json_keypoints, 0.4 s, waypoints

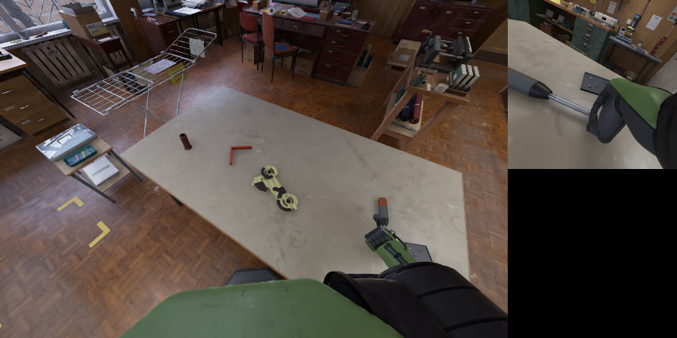R 226 -563 771, 17 -18 -97, -43 -90 9, 0, tips 17 41 106, 19 54 107, 7 44 64, -10 42 57. Base. Head -5 54. Camera 122 -6 1531, 59 -5 -81, -9 -100 0
{"arm": {"points": [205.5, -542.0, 887.9, 229.9, -554.3, 770.6, 221.2, -572.3, 772.4], "thumb": [17.3, 40.9, 105.8], "index": [18.9, 53.8, 107.4], "middle": [6.5, 44.3, 64.3], "ring": [-10.2, 42.3, 57.5]}, "base": [0.0, 0.0, 0.000], "head": [-0.086, 0.941]}

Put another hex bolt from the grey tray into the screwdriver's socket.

{"arm": {"points": [208.0, -542.2, 887.6, 232.3, -554.4, 770.3, 223.7, -572.4, 772.1], "thumb": [18.7, 44.1, 104.8], "index": [19.8, 50.4, 104.6], "middle": [6.5, 44.3, 64.4], "ring": [-10.2, 42.3, 57.6]}, "base": [0.1, 0.0, 0.000]}
